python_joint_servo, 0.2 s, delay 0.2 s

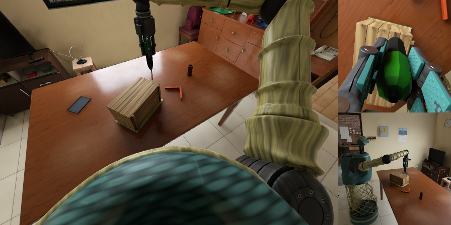R joints 118 34 74 95 -67 -88 106, 763 -95 360, 1 1 -100, -75 -66 -1, 31. Torso joints 598. Base. Head -17 54. Camera 121 -21 677, 56 -17 -81, -28 -96 0
arm.servo_j([2.062, 0.591, 1.288, 1.655, -1.173, -1.537, 1.846])
arm.gripper.move(0.031)
torso.move(0.598)
base.move(0.000, 0.000, 0.000)
head.move(-0.288, 0.942)

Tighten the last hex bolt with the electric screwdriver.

arm.servo_j([2.071, 0.610, 1.283, 1.678, -1.171, -1.536, 1.849])
arm.gripper.move(0.022)
